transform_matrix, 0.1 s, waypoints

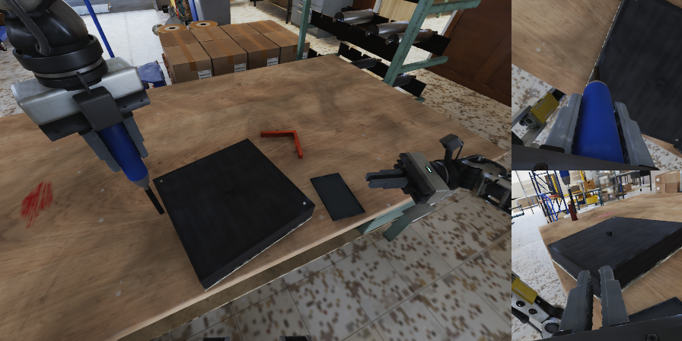R 420 -270 901, 0 99 -10, 100 0 0, 10. L 351 188 1051, 0 0 -100, 68 -74 0, 31. Base. Head -1 48. Camera 119 -1 1275, 67 -1 -75, -1 -100 0
right matrix: 0.001 1.000 0.002 0.420 0.101 -0.002 0.995 -0.270 0.995 -0.001 -0.101 0.901; gripper: 0.010
left matrix: 0.736 0.677 0.002 0.351 0.677 -0.736 0.005 0.188 0.005 -0.002 -1.000 1.051; gripper: 0.031
base: 0.000 0.000 0.000
head: -0.014 0.842

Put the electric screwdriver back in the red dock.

right matrix: 0.007 1.000 0.000 0.421 0.101 0.000 0.995 -0.271 0.995 -0.007 -0.101 0.901
left matrix: 0.711 0.703 -0.005 0.338 0.703 -0.711 0.001 0.256 -0.003 -0.005 -1.000 1.053; gripper: 0.000
head: -0.027 0.843
